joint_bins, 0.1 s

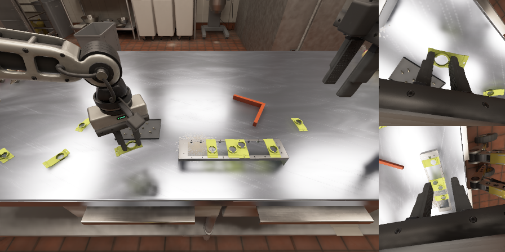R joints 124 58 -97 109 -65 105 -38, 377 -256 283, 0 0 -100, -100 -1 0, 31. L joints 110 40 -115 114 -80 74 -82, 395 151 98, 0 1 -100, -48 88 1, 25. Torso joints 318. Base. Head 0 45. Camera 121 0 433, 71 0 -71, 0 -100 0

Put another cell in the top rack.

128 128 128 128 128 128 128 72 129 111 127 118 134 125 158 45 128 128 128 128 128 128
